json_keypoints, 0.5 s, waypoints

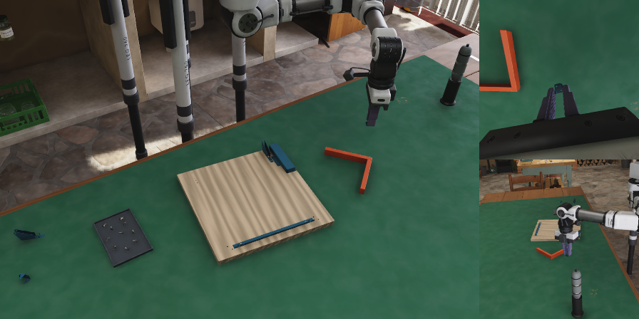R 695 -1 73, 0 1 -100, -50 87 1, 15. Base. Camera 1009 -1105 896, -43 61 -67, 82 58 0
{"arm": {"points": [695.3, -2.0, 192.6, 704.0, -16.0, 72.4, 686.2, 14.7, 72.7]}, "base": [0.0, 0.0, 0.000]}

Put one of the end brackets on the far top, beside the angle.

{"arm": {"points": [712.0, -205.7, 193.9, 710.0, -220.9, 73.8, 713.1, -189.4, 74.0]}, "base": [0.2, 0.2, 0.000]}
